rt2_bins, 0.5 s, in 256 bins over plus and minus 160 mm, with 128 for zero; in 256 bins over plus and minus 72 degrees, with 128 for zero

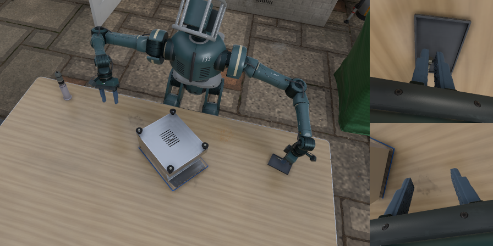R 373 -368 205, 33 17 -93, -6 -98 -20, 60. L 382 568 37, -8 -16 -98, 91 -42 0, 11. Base. Camera 1210 154 1332, -58 -9 -81, -23 97 6

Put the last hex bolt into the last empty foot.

0 122 69 130 110 117 97 117 122 67 188 123 145 170 255 128 128 128
